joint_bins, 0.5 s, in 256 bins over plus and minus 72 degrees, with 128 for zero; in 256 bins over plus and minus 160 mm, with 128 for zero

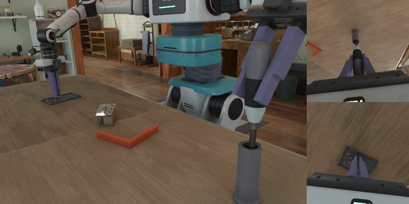R joints 96 45 -120 77 -79 66 88, 533 -335 23, 0 0 -100, -87 -50 0, 6. L joints 77 91 -69 80 100 -70 -22, 478 609 207, 49 -9 -87, 16 99 -1, 34. Torso joints 322. Base. Camera 829 835 323, -55 -78 -30, -81 59 -5

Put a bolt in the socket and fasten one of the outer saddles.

125 127 128 125 128 126 127 42 139 122 143 125 119 104 134 0 132 128 128 128
